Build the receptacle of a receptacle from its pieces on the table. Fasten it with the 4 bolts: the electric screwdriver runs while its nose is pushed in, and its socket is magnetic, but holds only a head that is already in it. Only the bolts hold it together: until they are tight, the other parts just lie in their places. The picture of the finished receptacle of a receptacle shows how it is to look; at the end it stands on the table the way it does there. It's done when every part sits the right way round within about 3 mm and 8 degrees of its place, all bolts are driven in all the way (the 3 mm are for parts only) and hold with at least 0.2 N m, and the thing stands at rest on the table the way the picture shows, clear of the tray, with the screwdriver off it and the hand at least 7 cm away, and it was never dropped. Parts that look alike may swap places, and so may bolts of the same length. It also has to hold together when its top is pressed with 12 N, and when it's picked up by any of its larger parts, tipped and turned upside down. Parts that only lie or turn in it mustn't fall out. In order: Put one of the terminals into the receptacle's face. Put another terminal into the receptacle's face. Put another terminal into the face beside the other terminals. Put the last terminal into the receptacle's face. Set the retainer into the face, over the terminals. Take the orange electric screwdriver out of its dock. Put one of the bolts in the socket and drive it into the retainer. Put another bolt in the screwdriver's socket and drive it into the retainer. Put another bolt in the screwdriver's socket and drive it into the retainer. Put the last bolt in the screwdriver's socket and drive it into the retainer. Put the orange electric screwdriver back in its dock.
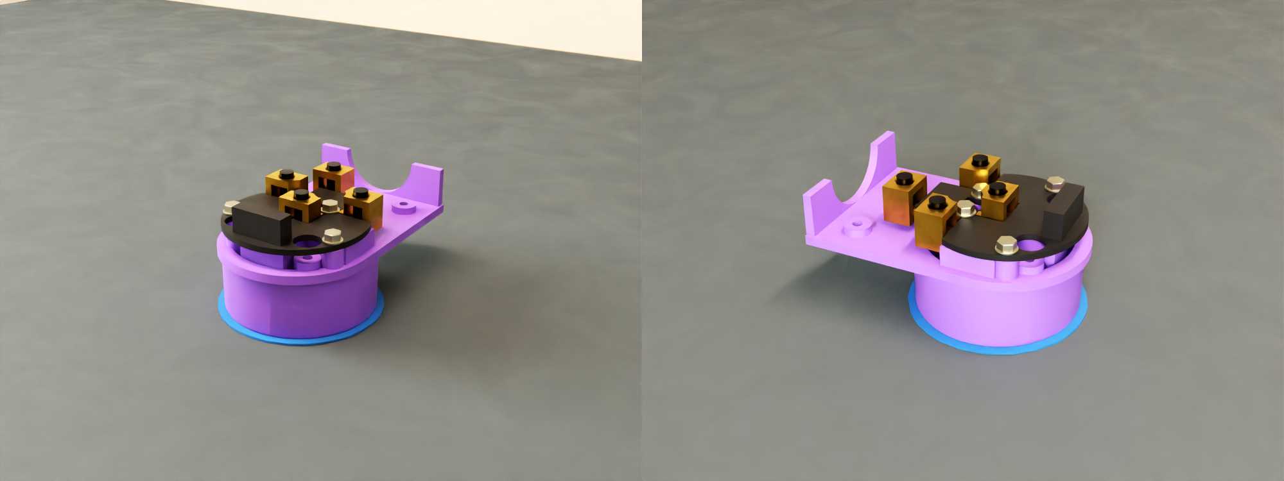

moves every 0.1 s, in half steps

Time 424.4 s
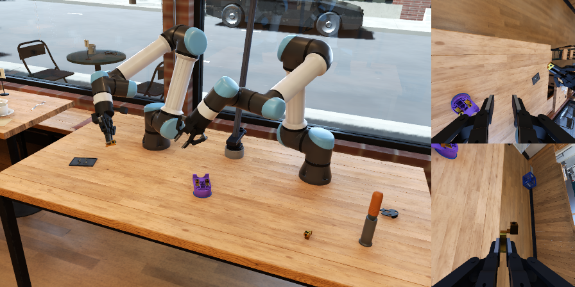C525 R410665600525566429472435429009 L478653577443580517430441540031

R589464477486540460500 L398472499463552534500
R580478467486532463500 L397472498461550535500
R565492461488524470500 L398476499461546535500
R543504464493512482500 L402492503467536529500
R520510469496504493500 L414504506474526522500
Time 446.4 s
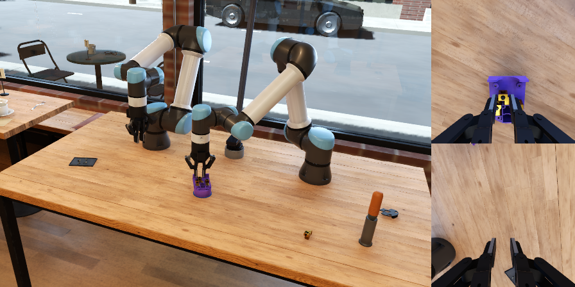C525 R431678632500600499444499417024 L498706611500600500599500512022

L507434493501494499500
L521450476506484494500
L541474457511470489508
L559490437516456485500
L567504426516448482500
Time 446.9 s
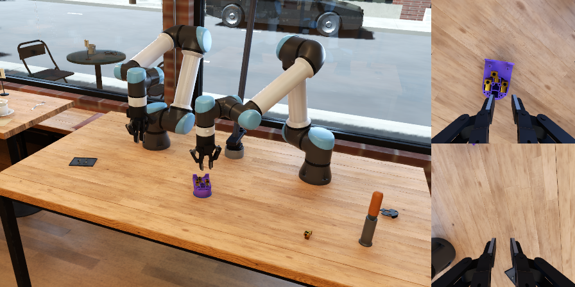C525 R431678632500600499444499417024 L507695602506600508594492533030

L572508419514444478500
L571508422513446473500
L574508419512446472500
L573508420509446472500
L574510419509448469500
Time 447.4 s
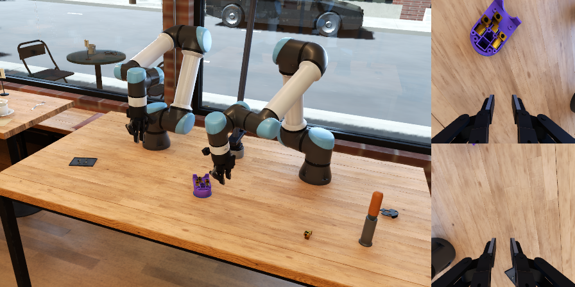C525 R431678632500600499444499417024 L526696581519595526561468572030

L576510414507448465500
L576510417506448463500
L574510419503450463500
L573512420502452462500
L576512417502454459500
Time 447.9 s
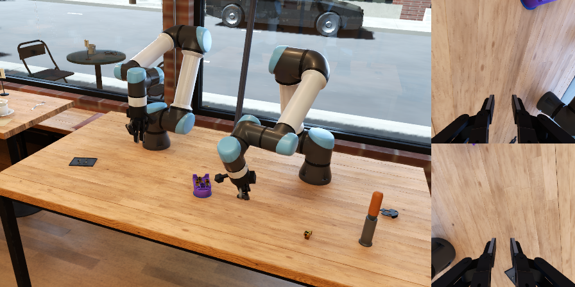C525 R431678632499600499444499417024 L547698558532584543508453588030

L573510420500456458500
L571508422498456455500
L570510420498458455500
L570510417496462453500
L574510416496462450500
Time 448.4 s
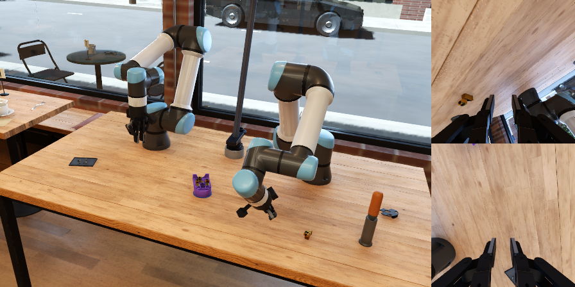C525 R431678632499600499444499417024 L566700536543570557455462581030

L574510419495464449500
L576512420493466448500
L569522430492472452500
L560540447495478460500
L544552471497486472500
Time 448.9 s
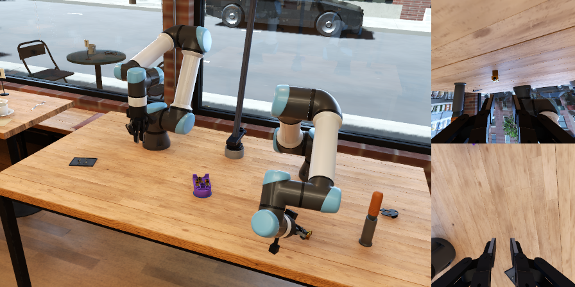C525 R431678632499600499444499417024 L585705517551553568423494563030

L527548490499494484500
L510532502
L504516501499500499500
hold
hold
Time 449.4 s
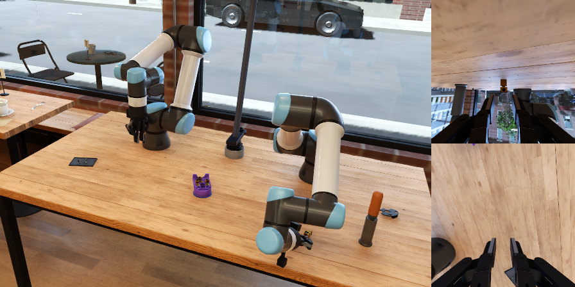C525 R431678632499600499444499417024 L589713516553550569421500561030

R500500500
hold
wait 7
L504504507
L511512517
L517516523
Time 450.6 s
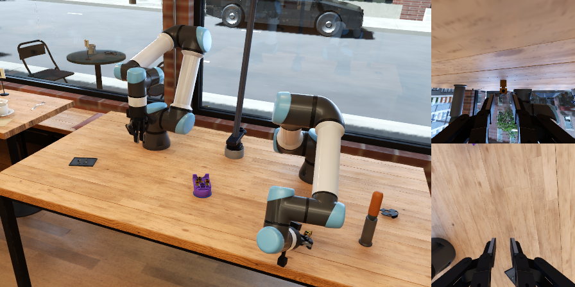C525 R431678632500600499444499417024 L590714518553550569421500561030

L518518524
L515516521
L513512519
L510508513
L508508511
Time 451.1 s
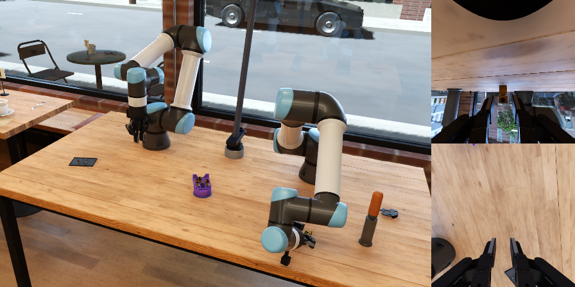C525 R431678632500600499444499417024 L594718523553550569421500561030

L507506507
L504504504500502500500
L503502503
L503502503
hold
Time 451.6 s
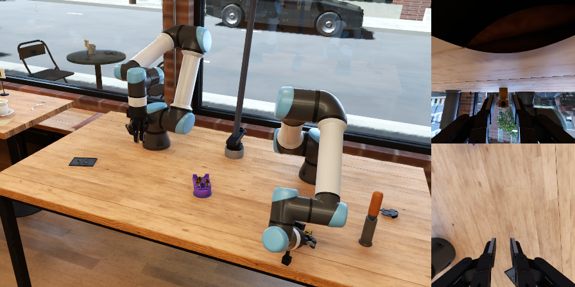C525 R431678632499600499444499417024 L595719525553550569421500562030

L501500501
L500500500500500500479
L500500500
hold
hold
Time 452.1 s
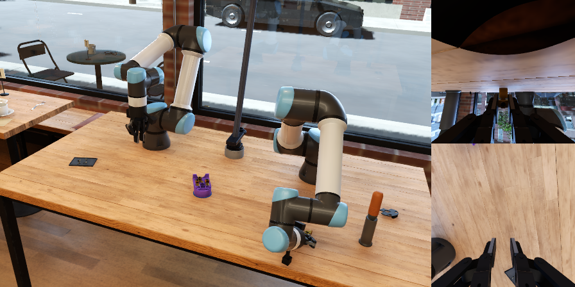C525 R431678632499600499444499417024 L595719525553550569421500561016

L500496500
L500488500
L497478500
L499464499
L500456500
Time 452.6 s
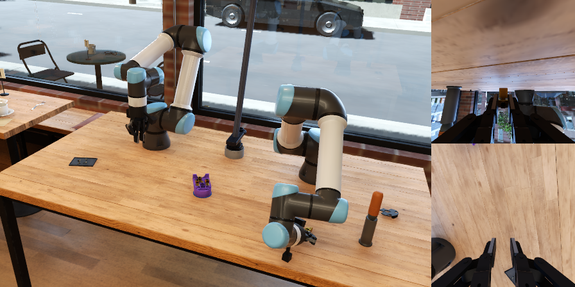C525 R431678632499600499444499417024 L595714525553550568421500562016

L500460500
L500470500
L500484500
hold
hold
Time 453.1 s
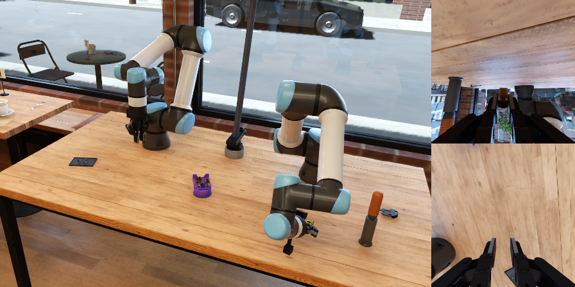C525 R431678632499600499444499417024 L595708525553550569421500561016

hold
hold
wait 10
L499496501
L496482504497500500500
L484470513492498500500
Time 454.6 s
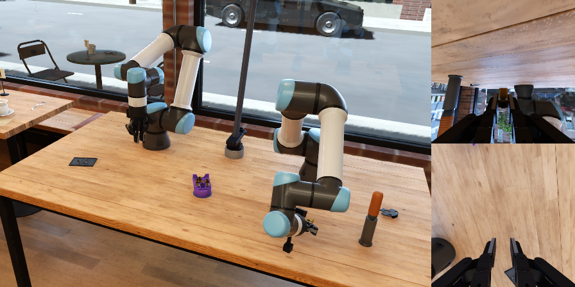C525 R431678632499600499444499417024 L595706525553550568421500561016

L462468529480496503500
L442474546472494503500
L427480557466492502500
L422486563463490505500
L422490563463490505500
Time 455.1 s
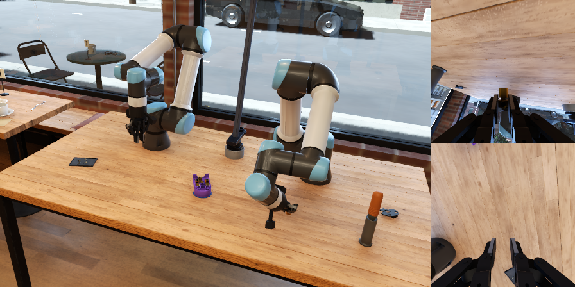C525 R431678632500600500444499417024 L576699540548569554417516553016

L422490560463488508500
L422490560463486508500
L419486563463486508500
L420488564465486510500
L423490561466486511500
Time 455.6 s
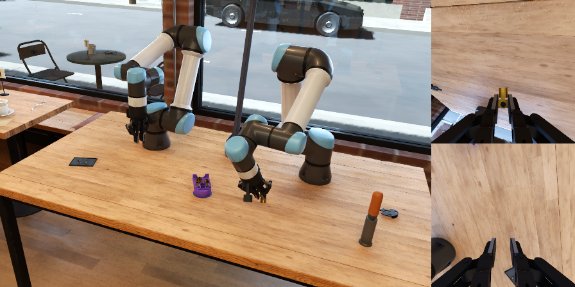C525 R431678632500600500444499417024 L555697557538587532410526535016

L422490563466486511500
L422488563466486511500
L420486561466484514500
L420486561467484515500
L420488561467484515500
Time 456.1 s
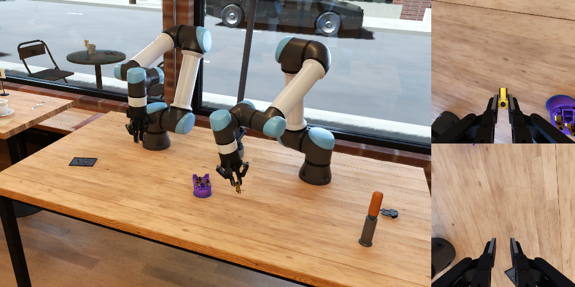C525 R431678632499600500444499417024 L533694574526596506404525513016

L420488561467484515500
L420488561469484517500
L419488560470486518500
L417490561470484518500
L423496559472484517500
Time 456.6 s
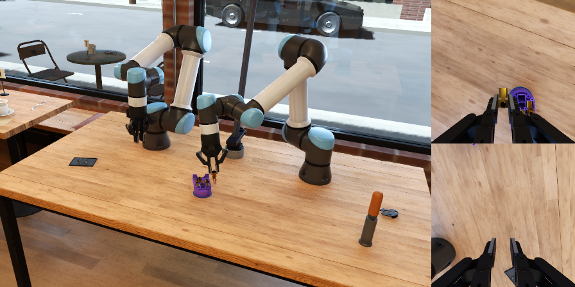C525 R431678632499600500444499417024 L511691591513597480401511493016

L436510549476488515500
L452526536481492513500
L474532520489496508500
L490530507
L497518500
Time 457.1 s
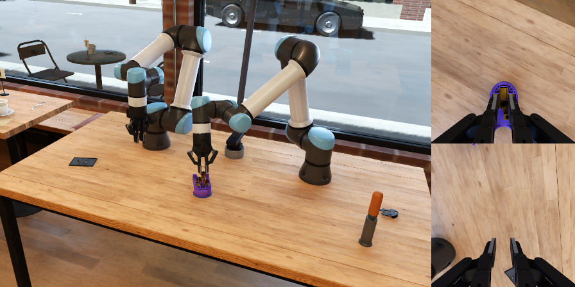C525 R431678632499600499444499417024 L502697599507595469401503487016

hold
hold
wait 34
L500502500
L500506500499500501500
L501508499
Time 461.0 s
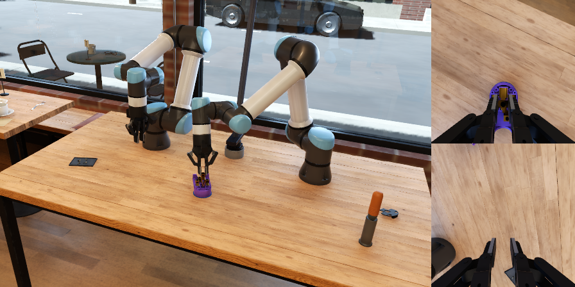C525 R431678632499600499444499417024 L502698598506595468401502487016

L501508499
L500506500
L500506500
hold
hold
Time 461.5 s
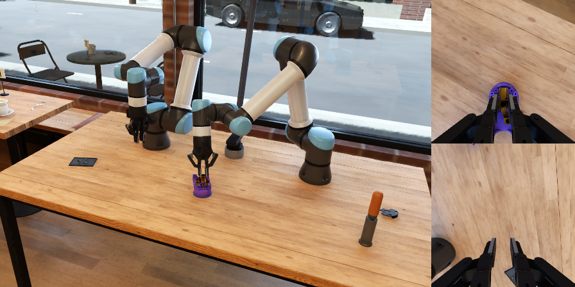C525 R431678632499600499444499417024 L502700598506595468401502487016

L500500497
hold
L500502500499502501500
L500504503494502500500
L499506504490500498500
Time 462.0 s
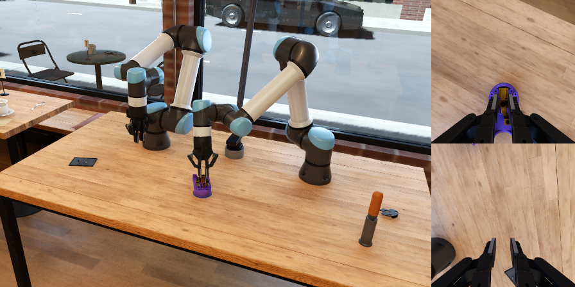C525 R431678632499600499444499417024 L502700598506594467401502487016

L499506507487500498500
L500506508484500498500
L499508507484500498500
L499508507487500498500
L500508506489500500500
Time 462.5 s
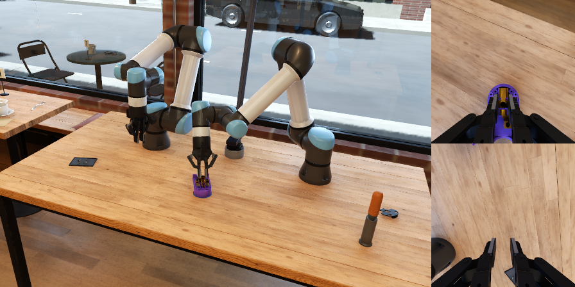C525 R431678632499600499444499417024 L502702600507589456401502487016

L500510506490500498500
L499512504
L500510500
L500510500
L500510500
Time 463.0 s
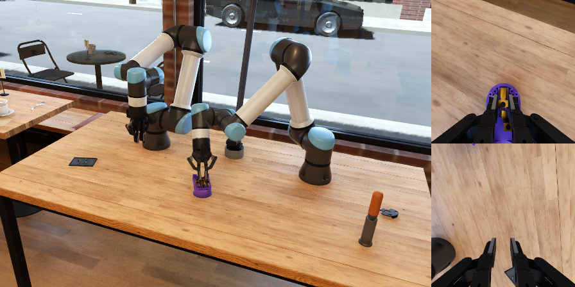C525 R431678632499600499444499417024 L502705601508587451401502487016

L501510499
L501510499
L499512499
L499510499
L500508500
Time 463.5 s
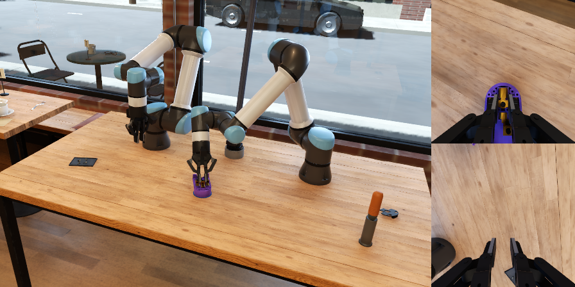C525 R431678632499600499444499417024 L502708600508587451401502487016

L500506500
L500506500
L500506500
L500504500
L501502501
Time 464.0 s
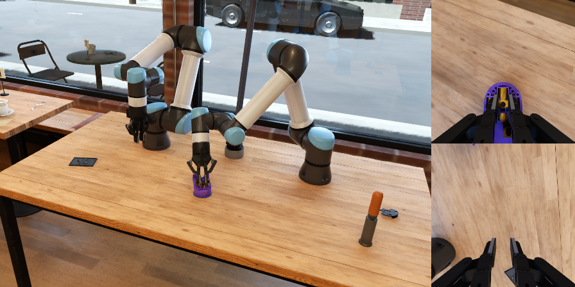C525 R431678632499600499444499417024 L502709601508587451401502487016

L501502501
L500504500
hold
hold
hold
hold
hold
hold
hold
hold
hold
hold
hold
hold
hold
hold
hold
hold
hold
L500504500500500500500
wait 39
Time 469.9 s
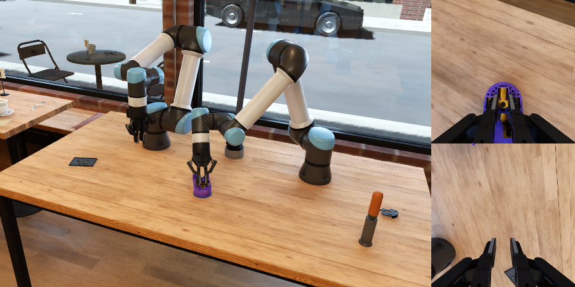C525 R431678632499600499444499417024 L502710601508587451401501487016

L500504500500500500514
L500504500500500500506
hold
hold
hold
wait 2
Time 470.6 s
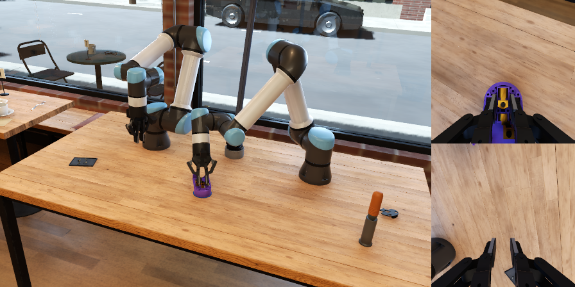C525 R431678632499600499444499417024 L502710601508587451401501487022

L499488507
L498474516
L498454521
L497438523
L510442510501494501500
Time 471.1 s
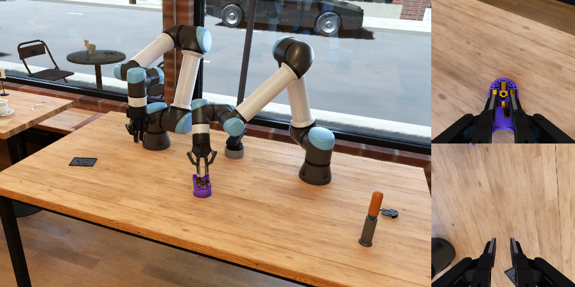C525 R431678632500600499444499417024 L501699605507587450401501487022

L527456490503484506540
L551478469506472511540
L573492451507464516540
L583502441507458516540
L584506440506456514540
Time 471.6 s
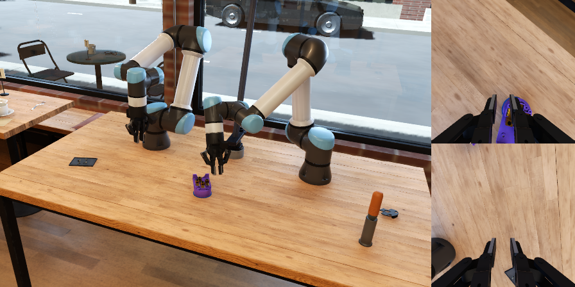C525 R431678632500600499444499417024 L519696594511590458410490457030

L587506440506454514540
L585504441506454514539
L588504444504454513500
L591504447504452513500
L594504450504452513500
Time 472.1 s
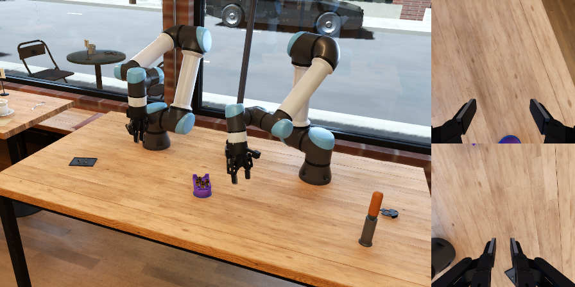C525 R431678632500600499444499417024 L543697579514594468440483422084

L597504453504452513500
L598504457503452511500
L595504460504454510500
L585504467503458509500
L565502478503468506500
